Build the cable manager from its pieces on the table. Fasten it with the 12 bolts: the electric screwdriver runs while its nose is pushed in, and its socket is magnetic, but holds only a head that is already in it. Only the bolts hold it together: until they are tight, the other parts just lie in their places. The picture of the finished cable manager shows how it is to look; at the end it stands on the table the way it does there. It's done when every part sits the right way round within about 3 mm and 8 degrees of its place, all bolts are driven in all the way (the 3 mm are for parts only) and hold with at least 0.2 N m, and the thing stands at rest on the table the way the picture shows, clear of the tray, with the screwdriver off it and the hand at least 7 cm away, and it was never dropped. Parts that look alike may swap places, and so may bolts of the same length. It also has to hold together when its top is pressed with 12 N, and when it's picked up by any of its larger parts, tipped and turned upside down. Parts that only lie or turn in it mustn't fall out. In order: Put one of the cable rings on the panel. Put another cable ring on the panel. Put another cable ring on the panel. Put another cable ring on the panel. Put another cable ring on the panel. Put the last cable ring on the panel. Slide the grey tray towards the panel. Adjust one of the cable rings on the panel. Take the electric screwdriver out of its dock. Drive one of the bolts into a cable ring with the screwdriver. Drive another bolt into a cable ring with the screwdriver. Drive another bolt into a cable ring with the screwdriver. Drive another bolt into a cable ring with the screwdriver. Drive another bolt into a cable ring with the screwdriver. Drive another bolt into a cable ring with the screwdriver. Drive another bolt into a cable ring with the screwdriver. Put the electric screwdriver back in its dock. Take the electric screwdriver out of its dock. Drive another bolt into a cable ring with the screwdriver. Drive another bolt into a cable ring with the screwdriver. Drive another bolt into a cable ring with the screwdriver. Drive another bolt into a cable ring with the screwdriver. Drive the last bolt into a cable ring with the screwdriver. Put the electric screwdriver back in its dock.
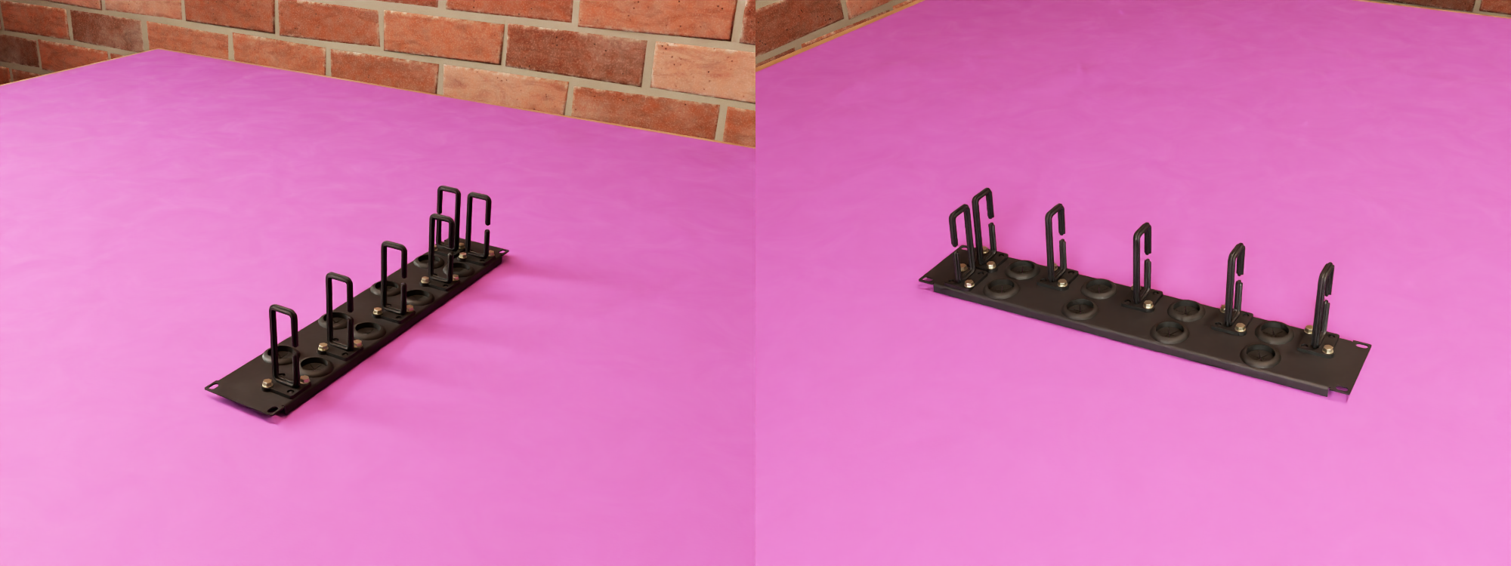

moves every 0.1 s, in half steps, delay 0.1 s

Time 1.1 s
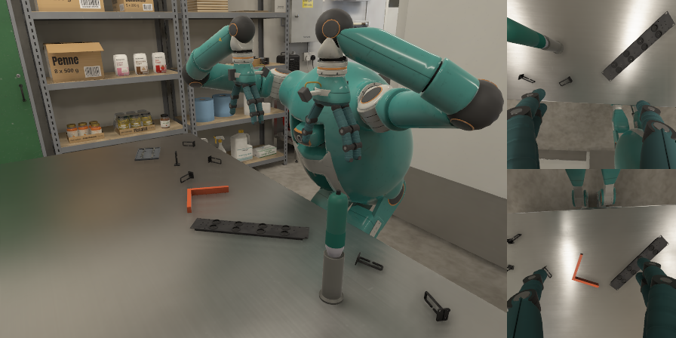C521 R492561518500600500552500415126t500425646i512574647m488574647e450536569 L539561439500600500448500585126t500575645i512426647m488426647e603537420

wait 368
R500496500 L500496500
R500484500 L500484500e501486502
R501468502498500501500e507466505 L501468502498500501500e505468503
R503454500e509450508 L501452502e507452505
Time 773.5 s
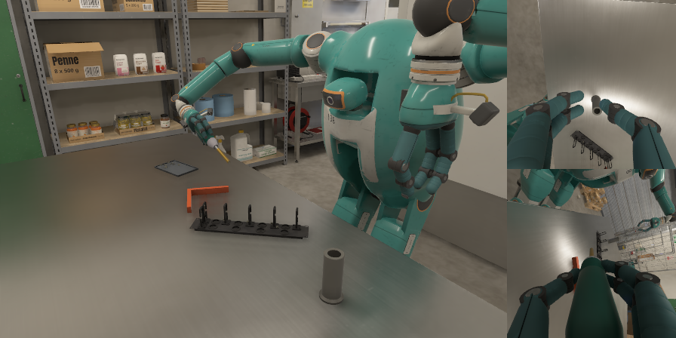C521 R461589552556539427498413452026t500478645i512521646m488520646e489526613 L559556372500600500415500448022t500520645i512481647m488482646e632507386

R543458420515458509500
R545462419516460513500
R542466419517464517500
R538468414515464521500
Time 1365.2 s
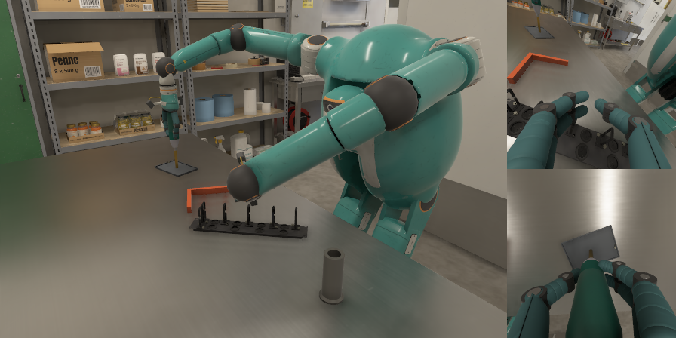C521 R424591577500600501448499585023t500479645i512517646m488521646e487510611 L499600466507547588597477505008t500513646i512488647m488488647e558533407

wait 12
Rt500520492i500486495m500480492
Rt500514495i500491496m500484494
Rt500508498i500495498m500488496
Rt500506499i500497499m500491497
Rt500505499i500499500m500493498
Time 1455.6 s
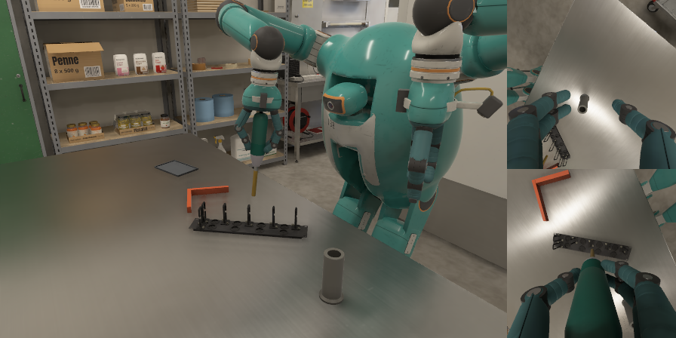C521 R500566462491600502599509505026t500478645i512521646m488522646e485494530 L560555374500600501452501412060t500539646i512462647m488463647e633496390

R450476531498478488500
R453502531497472487500
R465532521498470488500
R476552509500472490500e485534513
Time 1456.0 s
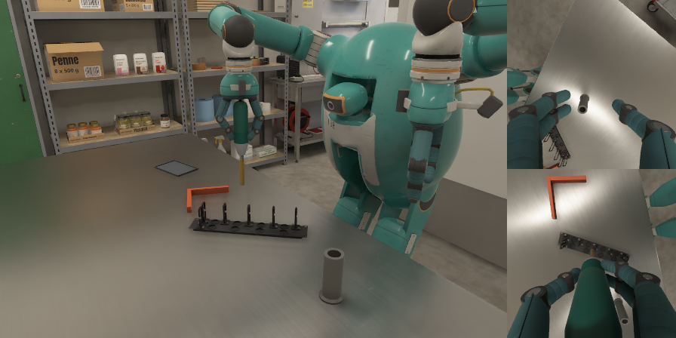C521 R489564468501600499597499525026t500478645i512521646m488522646e479497543 L560555374500600500452501412060t500539646i512462647m488463647e633496390

R490562498499478493500
R499562493499486496500
R505556493
R507554499
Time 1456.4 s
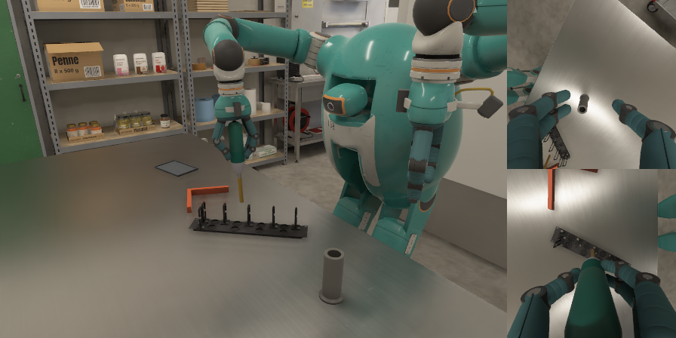C521 R488576467505600499593496536026t500478645i512521646m488522646e478504542 L560555374500600500452500412060t500539646i512462647m488463647e633497390

R507542502
R507528502
R506514501
R503508500
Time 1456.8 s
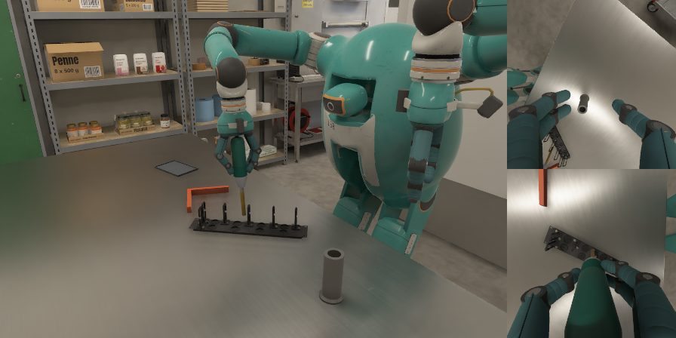C521 R489585468505600499593496536026t500478645i512521646m488522646e477509541 L560555374500600500452501412060t500539646i512462647m488463647e633497390

hold
hold
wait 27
R502500499
R504502499
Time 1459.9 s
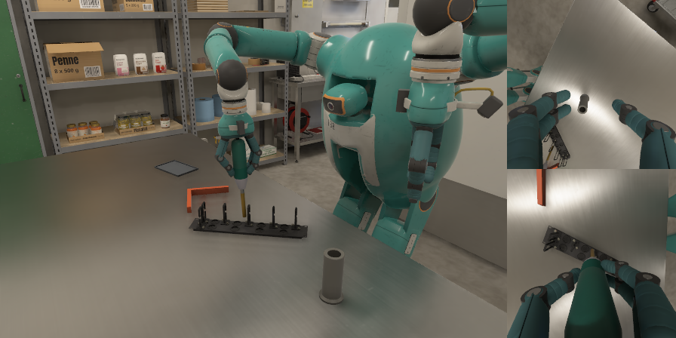C521 R490585468505600499593496536026t500478645i512521646m488522646e477509540 L560555374500600500452501412060t500539646i512462647m488463647e633497390

R507506499498498501500
R510508500
R508508501500500503500
R506506501
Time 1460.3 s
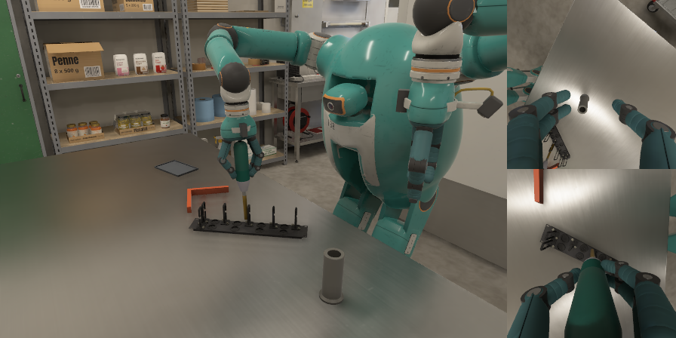C521 R491587468504600498593497537026t500478645i512521646m488522646e477510540 L560555374500600500452501412060t500539646i512462647m488463647e633497390

R502502499
R502502499
R500504500
R500506500
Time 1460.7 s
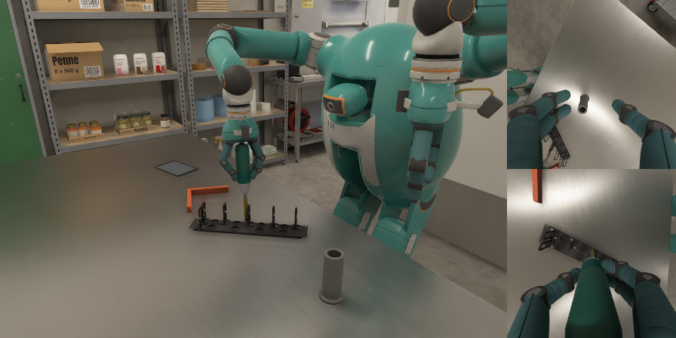C521 R492588467503600498593498536026t500478645i512521646m488522646e477510540 L560555374500600500452501412060t500539646i512462647m488463647e633497390

R500510500
R500514500
R500514500
R498516501
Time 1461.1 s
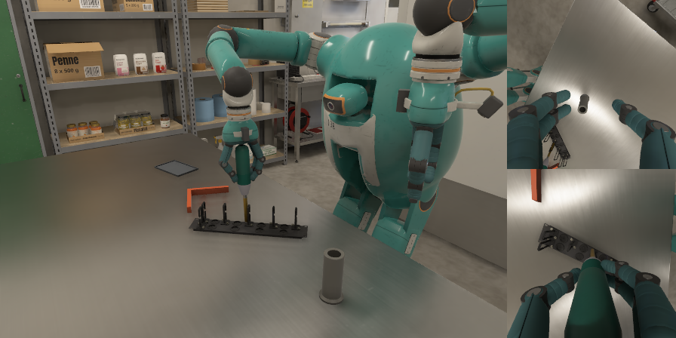C521 R492590467503600498593498536026t500478645i512521646m488522646e477511539 L560555374500600500452501412060t500539646i512462647m488463647e633497390

R498514501
R500512503
hold
hold
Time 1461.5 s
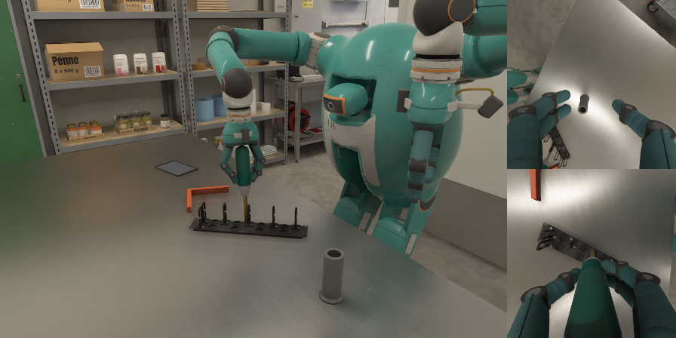C521 R492590467503600498593498537026t500478645i512521646m488522646e477511539 L560555374500600500452501412060t500539646i512462647m488463647e633497390

hold
hold
hold
hold
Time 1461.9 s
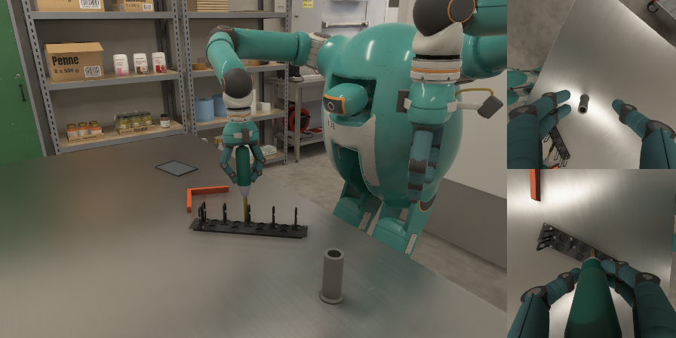C521 R492590467503600498593498536026t500478645i512521646m488522646e477511539 L560555374500600501452501412060t500539646i512462647m488463647e633497390

hold
hold
R500508503
R498504501502500499500
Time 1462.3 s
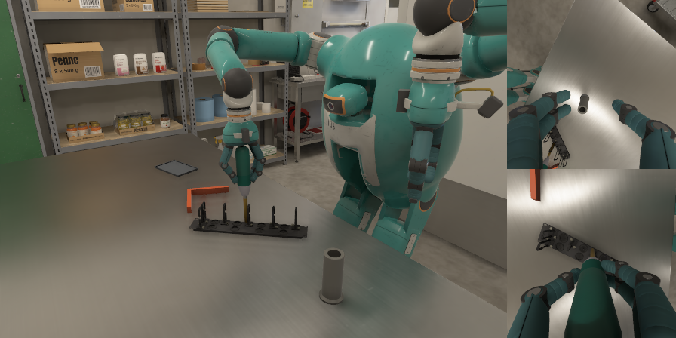C521 R492590467503600498593498536026t500478645i512521646m488522646e477511539 L560555374500600500452501412060t500539646i512462647m488463647e633497390

R494500502500500497500
R490496503499500493500
R482500507499500486500
R474504506496500480500i500480492
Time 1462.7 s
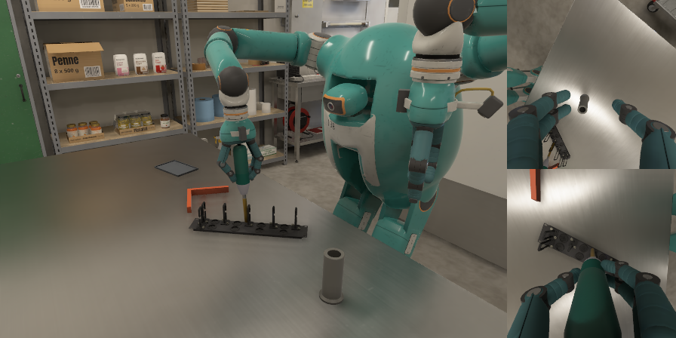C521 R490589467507600498593494536026t500478645i512521646m488522646e477512540 L560555374500600500452501412060t500539646i512462647m488463647e633497390

R467508507495500475500
R465510508496500473500
R464512509494500471500
R467514507496500473500
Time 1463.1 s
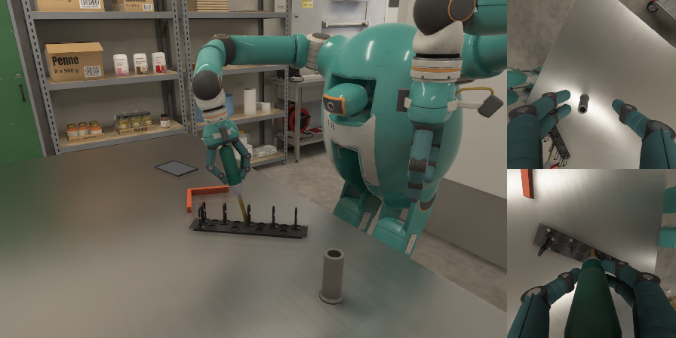C521 R484590469525597494590478537026t500478645i512521646m488522646e475517545 L560555374500600500452500412060t500539646i512462647m488463647e633497390

R475512505496500480500
R486506501497500487500
R493502501
R494496499
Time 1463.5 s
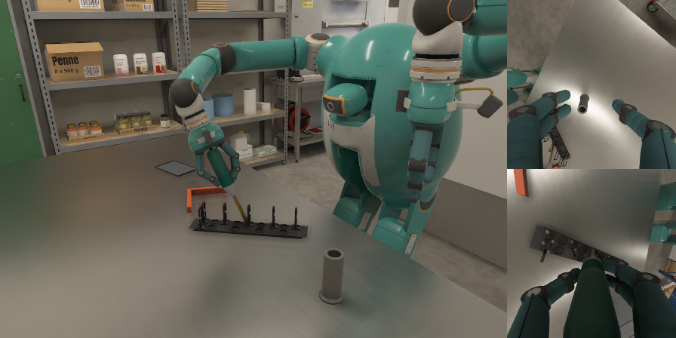C521 R479592469538592492587467537026t500478645i512521646m488522646e475523546 L560555374500600500452501412060t500539646i512462647m488463647e633497390

R491492502
R487490503
R487492503
R490496500
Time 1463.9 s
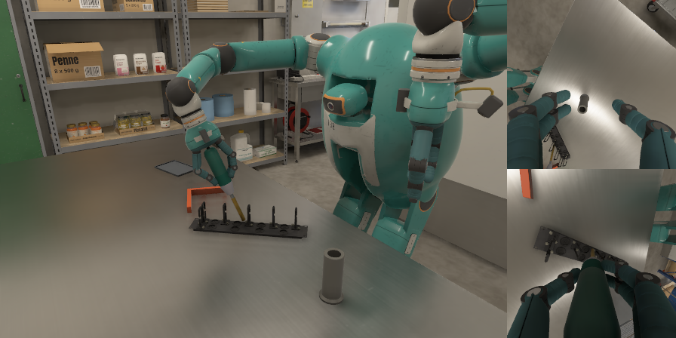C521 R477591470538592492587467537026t500478645i512521646m488522646e475523546 L560555374500600500452500412060t500539646i512462647m488463647e633497390

hold
R499498498
hold
hold
hold
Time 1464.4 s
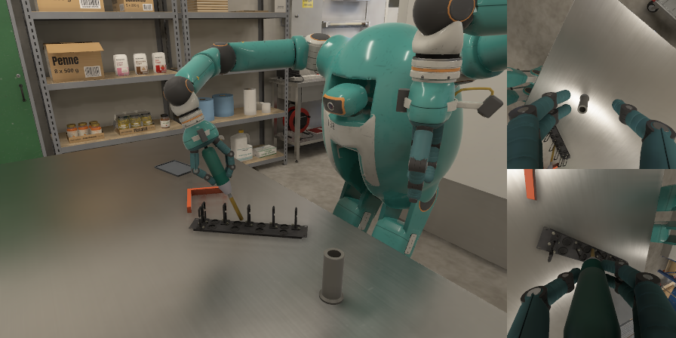C521 R476590470538592492587467537026t500478645i512521646m488522646e475523545 L560555374500600500452501412060t500539646i512462647m488463647e633497390

hold
hold
hold
hold
hold
hold
hold
hold
hold
hold
hold
hold
hold
hold
hold
hold
hold
hold
hold
hold
hold
hold
hold
hold
hold
hold
hold
hold
hold
hold
hold
Ri500480493
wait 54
R503492500501500502500
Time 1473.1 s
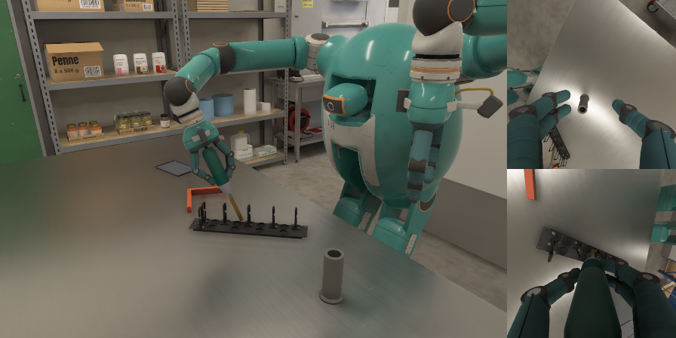C521 R476590470538592492587467537026t500478645i512521646m488522646e475523545 L560555374500600500452501412060t500539646i512462647m488463647e633497390

R508486501502500506500
R514472499501500514500
R519460498504500520500
R527442496505500525500
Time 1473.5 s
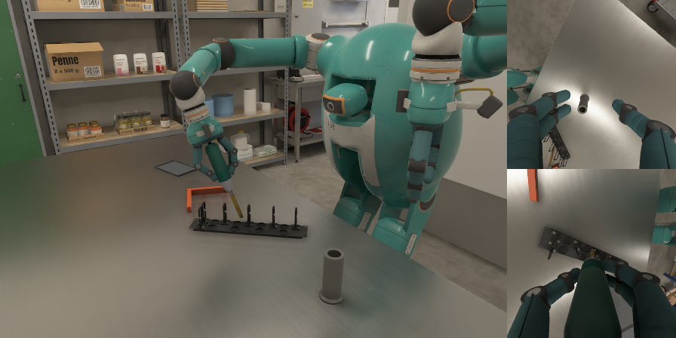C521 R478587470531595493589473537026t500478645i512521646m488522646e475520546 L560555374500600501452501412060t500539646i512462647m488463647e633497390

R532434495506500526500
R529430497505500525500e512434493
R522436498504500517500
R512452498502500509500
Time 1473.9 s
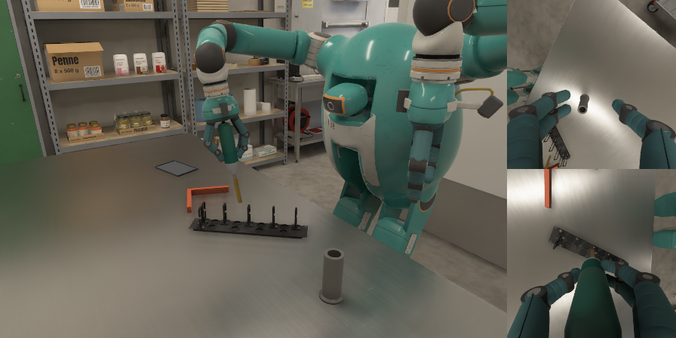C521 R484571469512599497593490536026t500478645i512521646m488522646e477504545 L560555374500600500452500412060t500539646i512462647m488463647e633496390

R507472499501498504500
R503484500
R502490499500500500500
R500496500
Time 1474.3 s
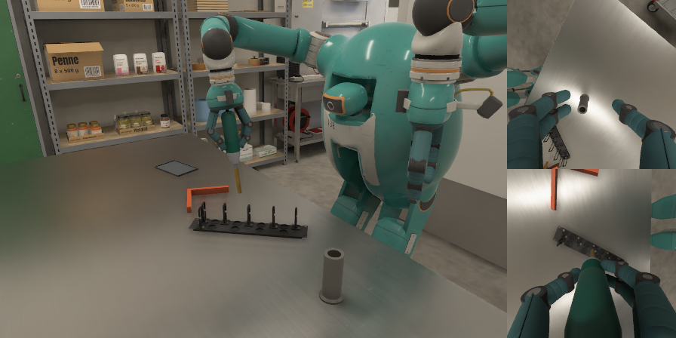C521 R485568469510599497593491537026t500478645i512521646m488522646e477502545 L560555374500600501452501412060t500539646i512462647m488463647e633496390

hold
hold
B501502500
B503508500
B506515499
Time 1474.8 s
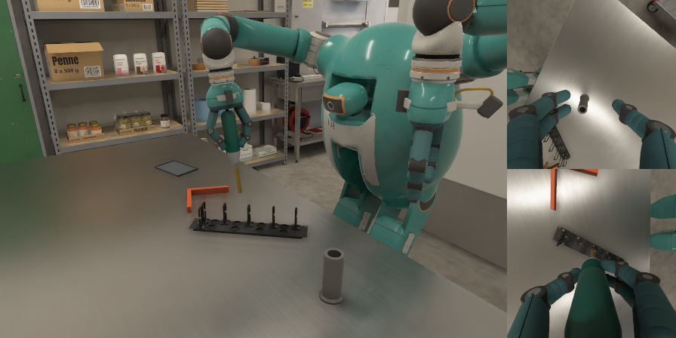C521 R485568468511599497593491536026t500478645i512521646m488522646e477502544 L560555374500600500452500412060t500539646i512462647m488463647e633496388

B510523498
B512528498
B513531499
B514532499
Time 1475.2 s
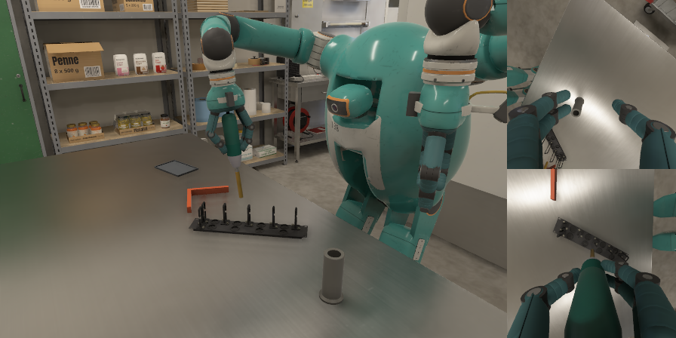C521 R486568460511599497593491536026t500478645i512521646m488522646e479502536 L561555365500600500452500412060t500539646i512462647m488463647e634496380

B514532498
B512529498
B510524498
B508519499
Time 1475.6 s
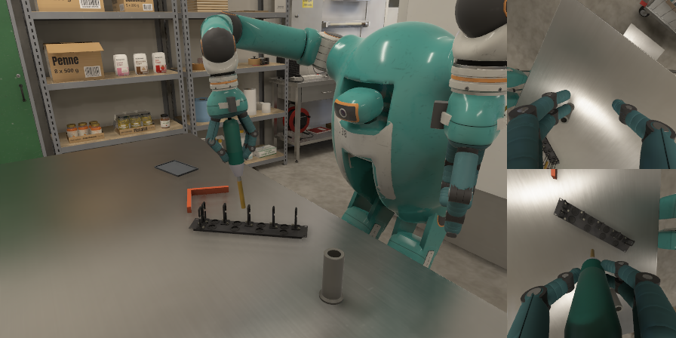C521 R488568443511599497593491536026t500478645i512521646m488522646e481502519 L562556348500600501451501413060t500539646i512462647m488463647e635496362

B505511500
hold
hold
Ri500480492
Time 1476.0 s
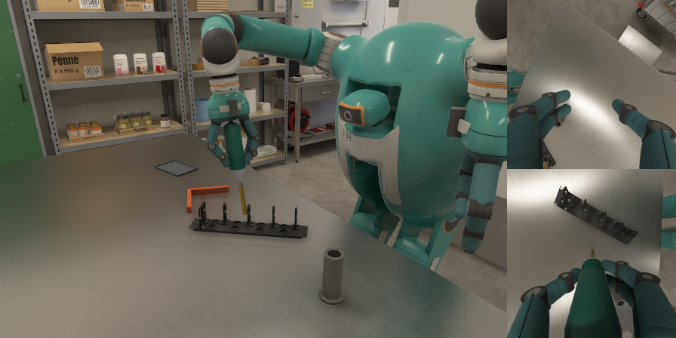C521 R489568439511599498593491535026t500478645i512521646m488522646e482502516 L563556344500600501451501413060t500539646i512462647m488463647e636496359

hold
hold
hold
hold
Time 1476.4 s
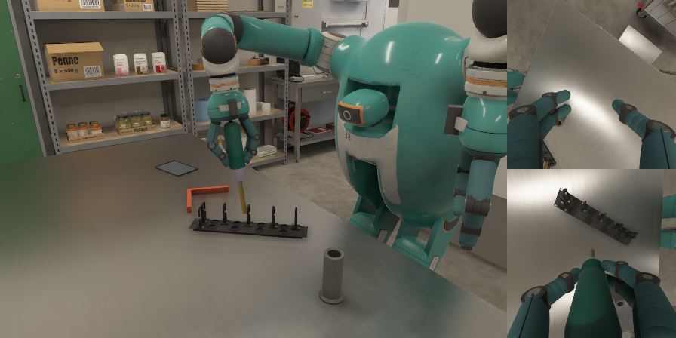C521 R489568440511599497593491535026t500478645i512521646m488522646e482502516 L563555345500600500451501413060t500539646i512462647m488463647e636496359

hold
hold
hold
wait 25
R502496496
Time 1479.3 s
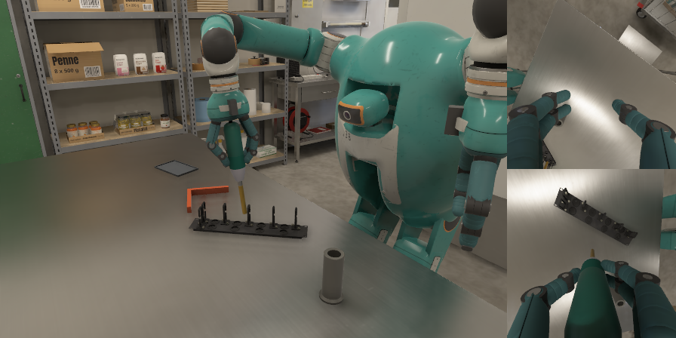C521 R489568440511599497593491535026t500478645i512521646m488522646e482502516 L563555345500600500451501413060t500539646i512462647m488463647e636496359

R507492489
R517484476498498501500
R525476461500496503500
R535472448500494503500
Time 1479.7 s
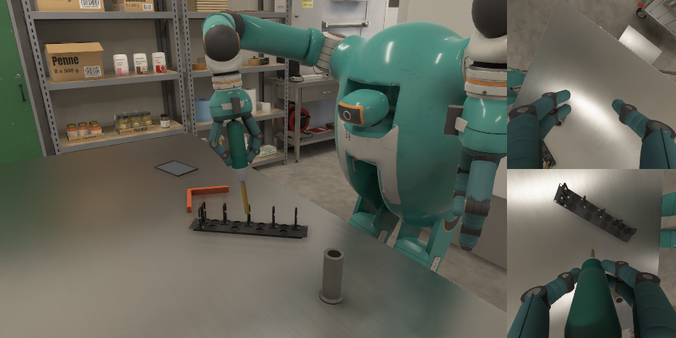C521 R491566436510599497593492536026t500478645i512521646m488522646e483502514 L563555345500600500451501413060t500539646i512462647m488463647e636496359

R544472438500494503500
R546472433500494503500
R546470433498494504500
R549474437498494504500
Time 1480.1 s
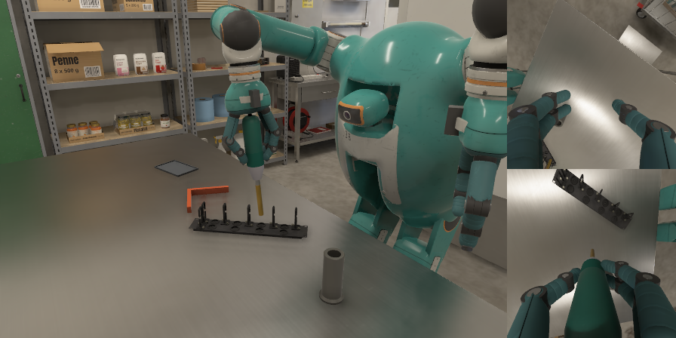C521 R500560423508600497591494541026t500478645i512521646m488522646e488499501 L563555344500600500451501413060t500539646i512462647m488463647e636496359

R553476438499494506500
R558480439499494506500
R561482439498494504500
R565488444501492504500
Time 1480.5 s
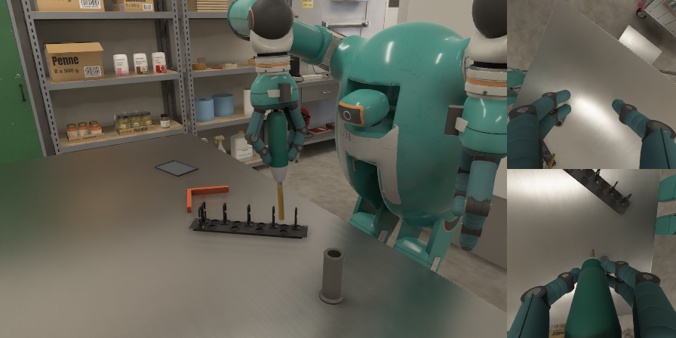C521 R514555408504600497589497545026t500478645i512521646m488522646e501497484 L563555344500600500451501413060t500539646i512462647m488463647e636496359

R566494451501492504500
R570502456499494506500
R569508461499494506500
R563512469499494506500
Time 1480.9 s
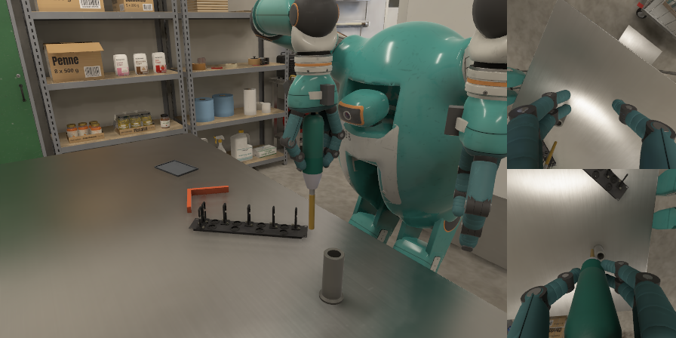C521 R526556399501600498587500549026t500478645i512521646m488522646e510497475 L563555344500600500451501413060t500539646i512462647m488463647e636496359

R552516478500496503500
R534514488
R515510496500498500500
R504504499
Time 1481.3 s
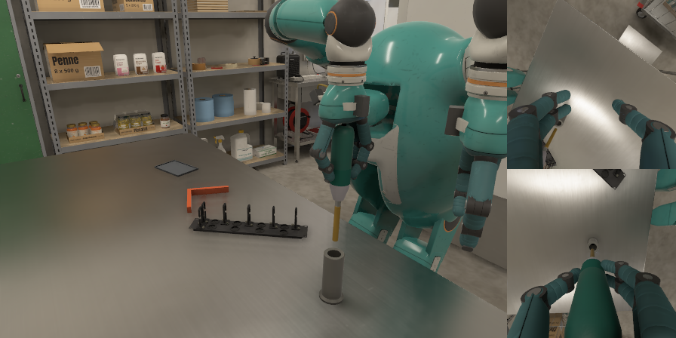C521 R536559395499600499585501552026t500478645i512521646m488522646e518499468 L563555344500600500451501413060t500539646i512462647m488463647e636496359

hold
R500498500
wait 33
R500500500
R498506501
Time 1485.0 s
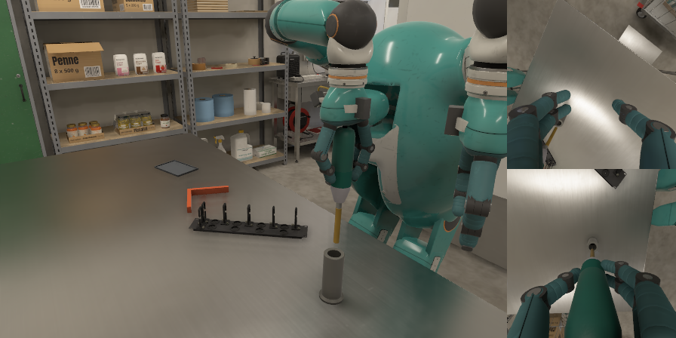C521 R536560395499600499585501552026t500478645i512521646m488522646e518499468 L563555344500600500451501413060t500539646i512462647m488463647e636496359

R498516501
R498528504
R497538505
R495546504503500500500
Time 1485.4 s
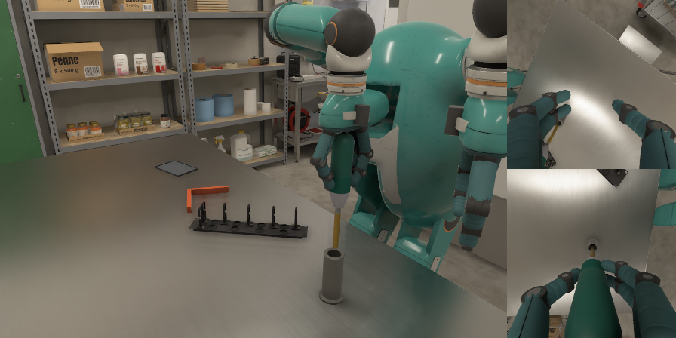C521 R536564395499600499585501552026t500478645i512521646m488522646e517501468 L563555344500600500451501413060t500539646i512462647m488463647e636496359

R497550503
R500556500
R500558500
R499560498
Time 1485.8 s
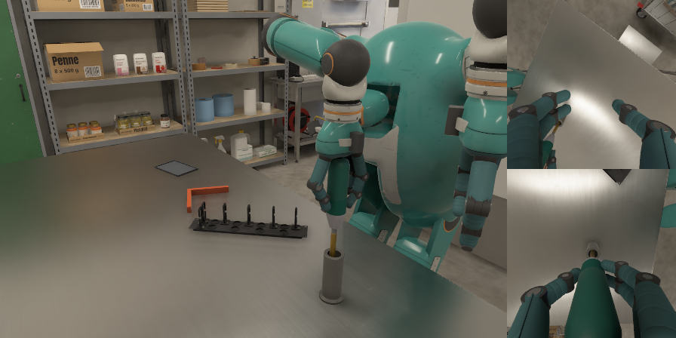C521 R535575396499600500585501552026t500478645i512521646m488522646e516507468 L563555344500600500451501413060t500539646i512462647m488463647e636496359

R499554498
R502542499
R503528500
R501518502
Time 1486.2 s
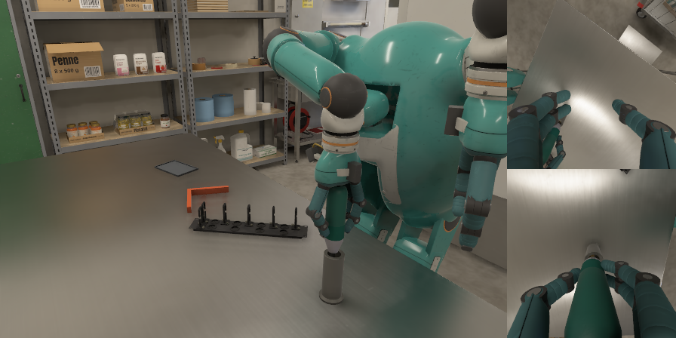C521 R535588395499600500585501552026t500478645i512521646m488522646e517515466 L563555344500600500451501413060t500539646i512462647m488463647e636496359

R501512502
R500508503
R498504501
hold
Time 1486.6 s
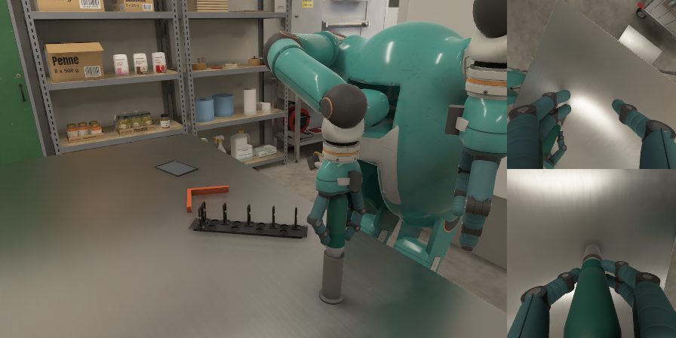C521 R536590396499600500585501552026t500478645i512521646m488522646e517516466 L563555345500600500451501413060t500539646i512462647m488463647e636496359

hold
hold
hold
hold
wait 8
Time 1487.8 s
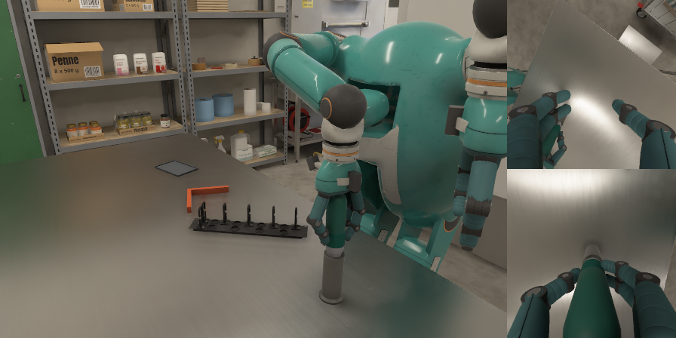C521 R535590396500600500585500552026t500478645i512521646m488522646e516516466 L563555345500600500451501413060t500539646i512462647m488463647e636496359

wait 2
R498504501t500516495i500489497m500487496
Rt500501500i500499500m500499500
Rt500499500i500501500m500501500
Rt500498500i500502500m500502500
R499504498t500497500i500503500m500503500
Rt500494500i500506500m500505500
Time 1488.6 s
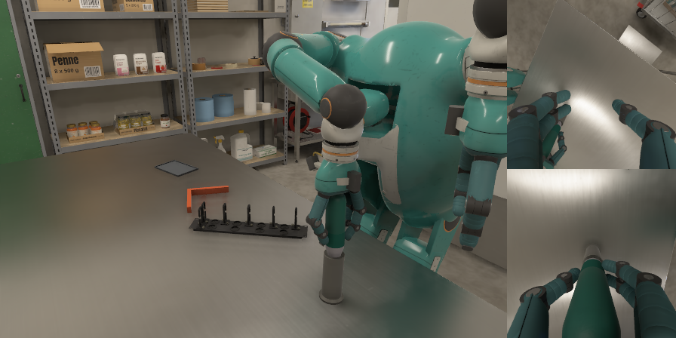C521 R535590396499600500585501552031t500476646i512523646m488524646e516516467 L563555345500600500451501413060t500539646i512462647m488463647e636496359

Ri500506500m500506500
hold
Rm500501501
Ri500500501
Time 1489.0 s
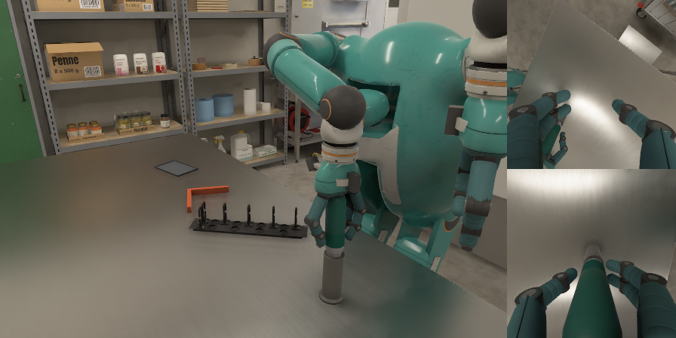C521 R535590396499600500585501552042t500470646i512529646m488530646e517516466 L563555345500600500451501413060t500539646i512462647m488463647e636496359

R501500502t500494500i500505501m500504501
R501498502i500505500m500505500
R500492500t500493500i500506500m500506500
R502484499t500494500i500506500m500506500
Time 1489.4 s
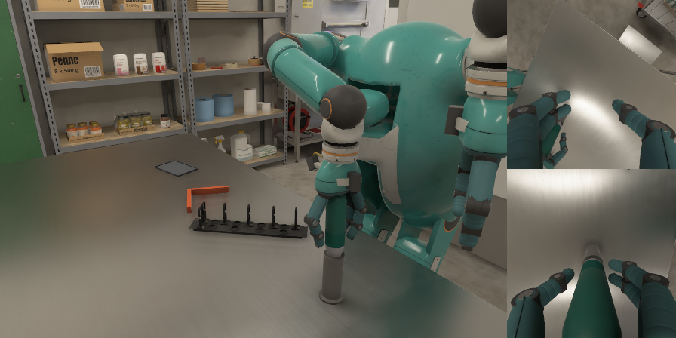C521 R535590396499600500585501552051t500465646i512533647m488533647e516516466 L563555345500600500451501413060t500539646i512462647m488463647e636496359

R502474499t500494500i500506500m500506500
R502462499i500505500
R500448500t500497500m500504500
R498436501i500502500
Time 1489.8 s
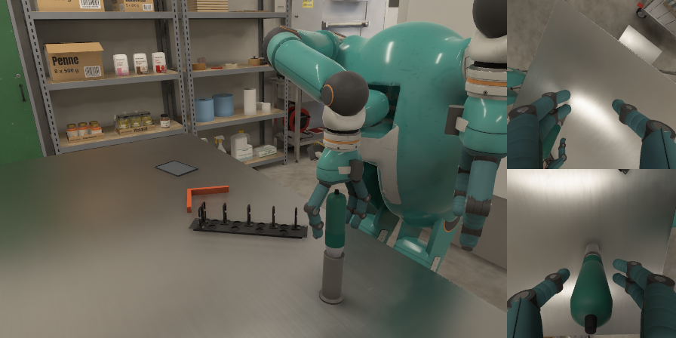C521 R536583396499600500585501552063t500459646i512539647m488539647e516513467 L563555345500600500451501413060t500539646i512462647m488463647e636496359

R498432501
R498430501
R500432500
R500438500
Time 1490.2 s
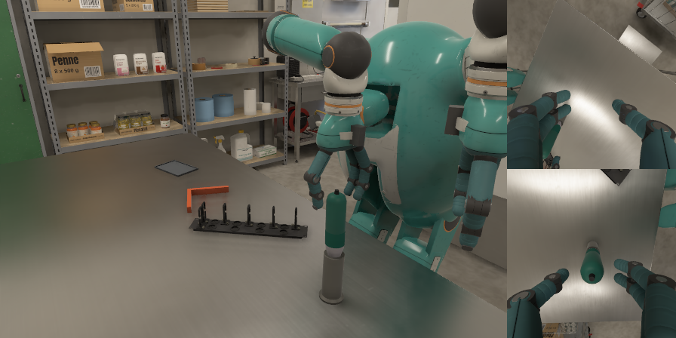C521 R535567396499600500585501552065t500458646i512540647m488541647e517503468 L563555345500600500451501413060t500539646i512462647m488463647e636496359

R500450500
R500466497
R500482497
hold
